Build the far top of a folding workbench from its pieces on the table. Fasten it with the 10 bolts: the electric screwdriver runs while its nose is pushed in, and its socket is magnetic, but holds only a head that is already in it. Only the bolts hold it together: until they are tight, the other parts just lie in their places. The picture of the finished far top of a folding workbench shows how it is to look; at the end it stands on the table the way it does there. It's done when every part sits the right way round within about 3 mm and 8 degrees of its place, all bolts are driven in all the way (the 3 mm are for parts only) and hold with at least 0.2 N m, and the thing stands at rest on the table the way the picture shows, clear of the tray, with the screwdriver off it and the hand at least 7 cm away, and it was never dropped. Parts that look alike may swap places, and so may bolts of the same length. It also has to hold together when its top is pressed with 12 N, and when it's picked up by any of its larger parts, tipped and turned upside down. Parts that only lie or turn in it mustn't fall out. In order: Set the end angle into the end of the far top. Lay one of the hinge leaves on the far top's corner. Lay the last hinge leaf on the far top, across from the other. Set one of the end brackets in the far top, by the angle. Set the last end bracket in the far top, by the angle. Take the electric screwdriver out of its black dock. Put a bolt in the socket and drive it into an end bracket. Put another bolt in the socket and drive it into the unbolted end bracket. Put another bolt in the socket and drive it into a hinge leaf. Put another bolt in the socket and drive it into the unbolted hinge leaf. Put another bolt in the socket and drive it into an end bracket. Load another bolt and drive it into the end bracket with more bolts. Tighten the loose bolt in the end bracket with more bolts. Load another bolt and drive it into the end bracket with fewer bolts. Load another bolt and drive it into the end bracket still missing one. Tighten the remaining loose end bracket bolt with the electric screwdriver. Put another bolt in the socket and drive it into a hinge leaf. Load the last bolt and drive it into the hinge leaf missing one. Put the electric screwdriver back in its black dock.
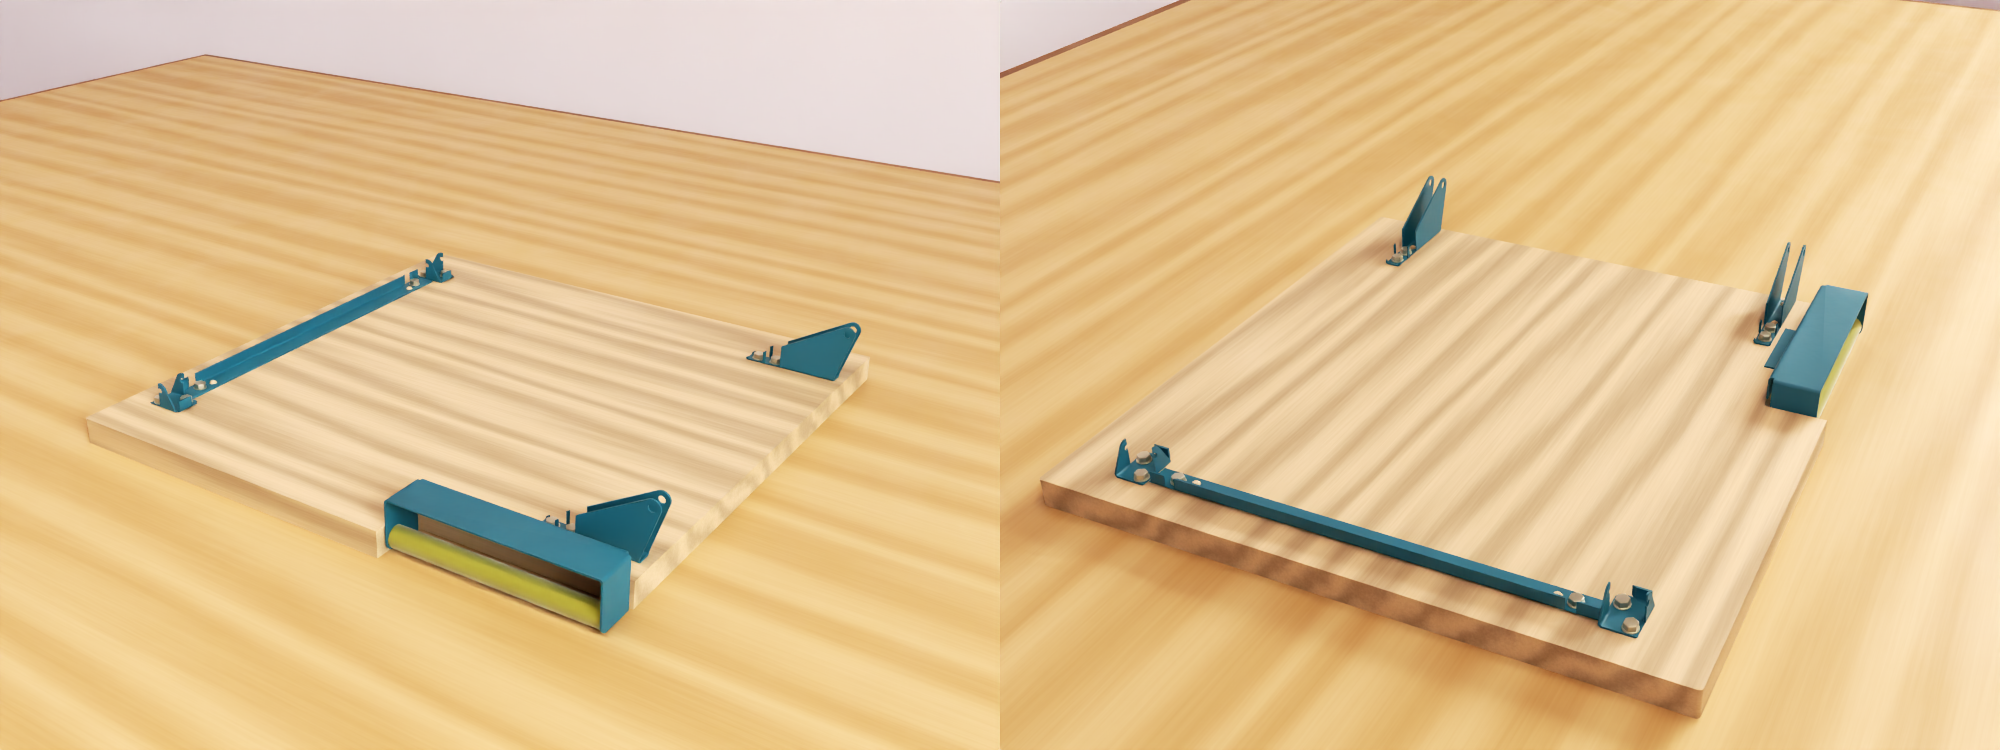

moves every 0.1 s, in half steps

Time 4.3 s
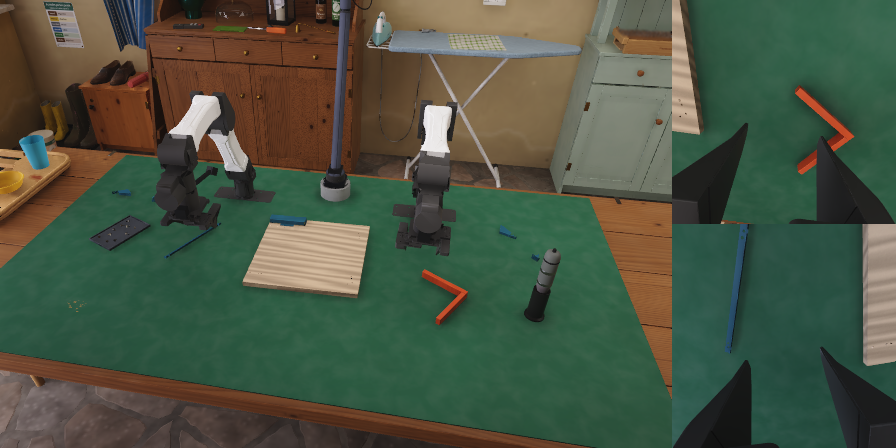C535 R408700533501600502598500482075 L554701508500600502598500482075

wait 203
R497500503500496500500
R490498510498490500500
R482498522498476500496
R469496537496458501500
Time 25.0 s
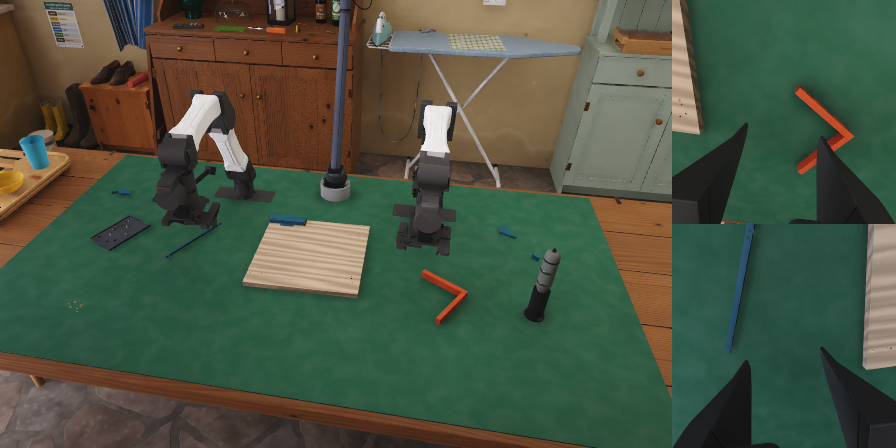C535 R407700535501600502599500488071 L554701508500600502598500482075

R459496548496442501500
R455496557495430503500
R456500559495426503495
R458504558495426503500
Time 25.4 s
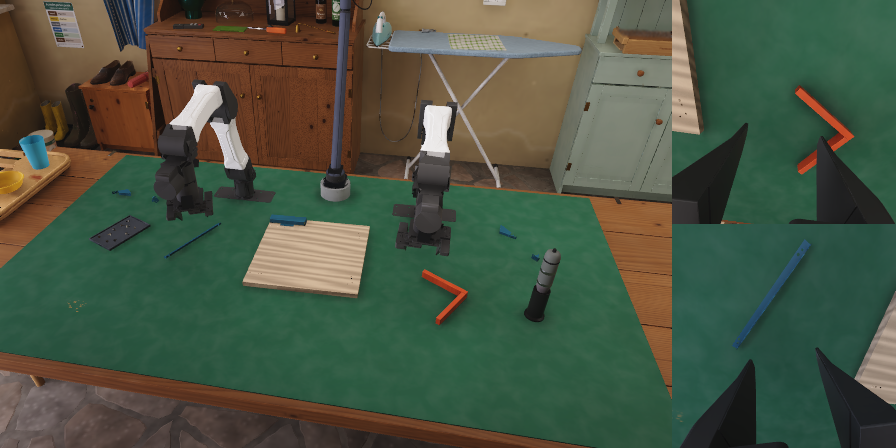C535 R400699544499600499597501526066 L554701508500600502598500482075

R464506549497434503500
R473508537497448503500
R483506524498466502500
R491502514498482502500
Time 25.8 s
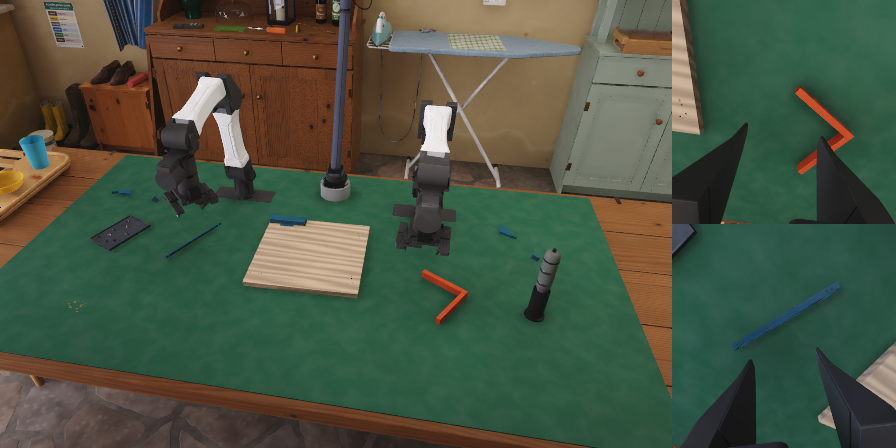C535 R395701550499600497583502556066 L554701508500600502598500482075

R495500507498492500503
hold
R498500500500500500496
hold
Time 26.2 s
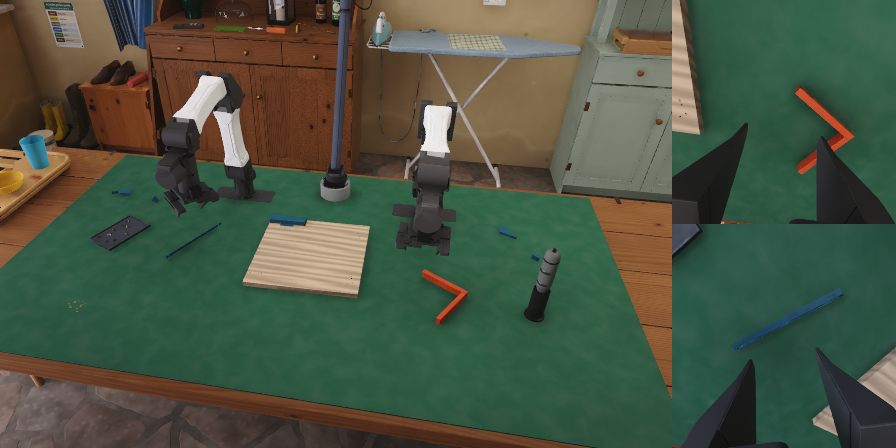C535 R394701551499600497581503559065 L554701508500600502598500482075

hold
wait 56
R498500500498500500497
R500502502497506503500
R505506505495516505492
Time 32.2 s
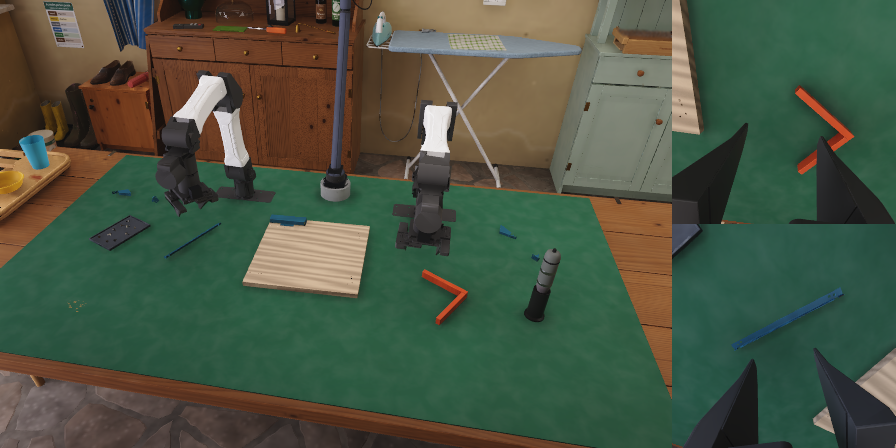C535 R394701551498600496581504559062 L554701508500600502598500482075

R507512513488534509500
R510518518480552511492
R513524522474564512500
R513528522468570511491
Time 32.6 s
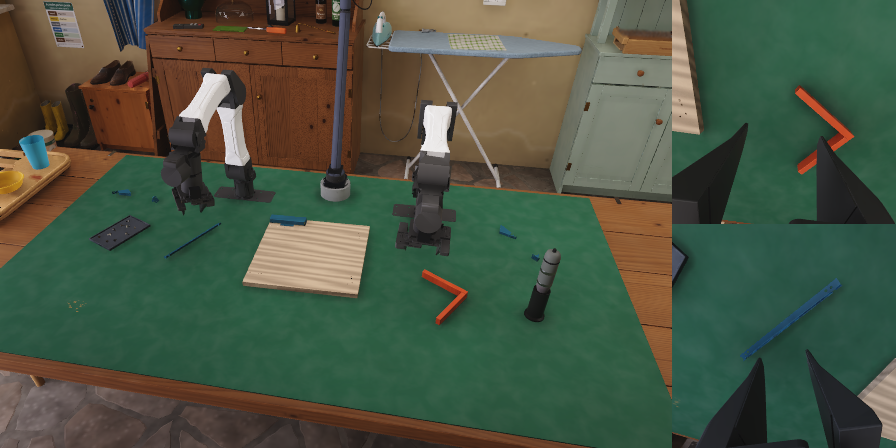C535 R396704554491599488593513534046 L554701508500600502598500482075

R513532520465572510500
R513536520463574508491
R514538515460574505500
R513540512457572501493
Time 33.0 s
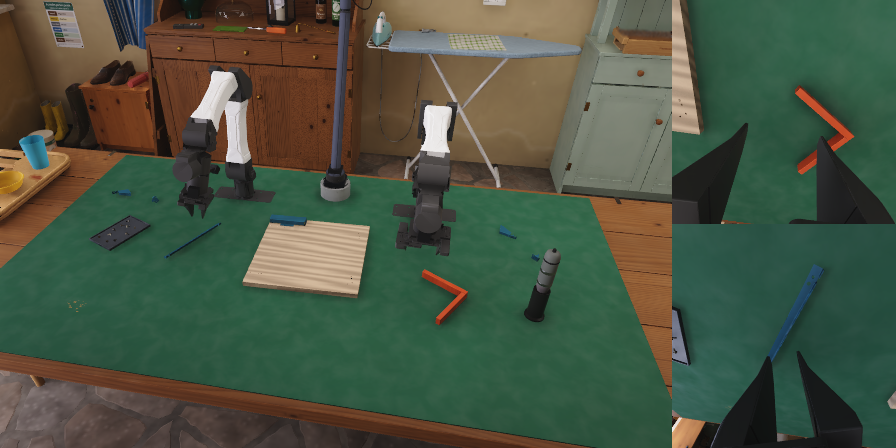C535 R398709557478594474597520489028 L554701508500600502598500482075

R512538508456570497500
R511536506456566497497
R509528504464554496500
R507520503472538496500
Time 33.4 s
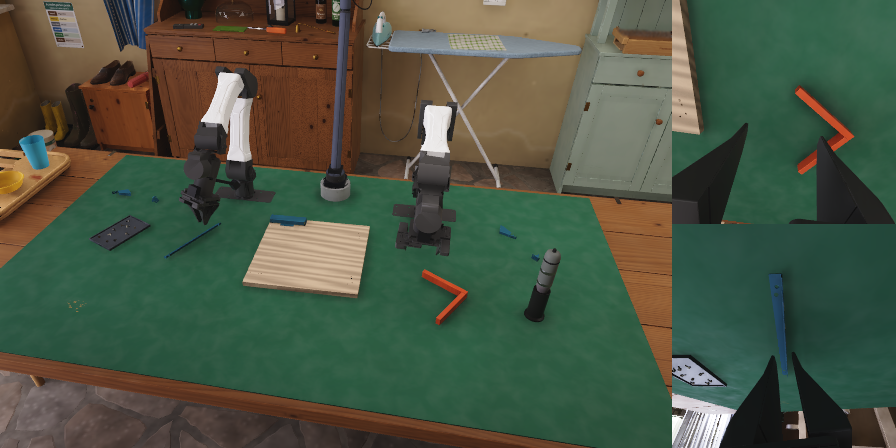C535 R400715559467587463585510448018 L554701508500600502598500482075

R502512500483522498500
R502506500
hold
hold
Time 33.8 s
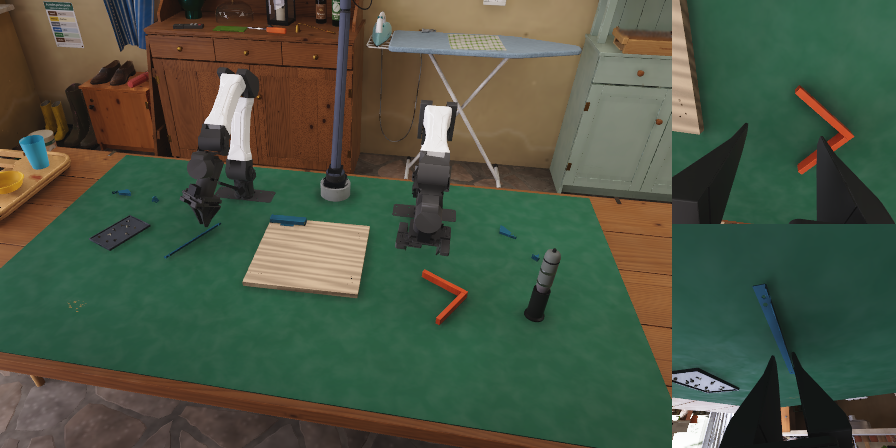C535 R400717559464585460580506440018 L554701508500600502598500482075

hold
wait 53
R500502498498500500503
R495512497500500500500
R492522493502500500490
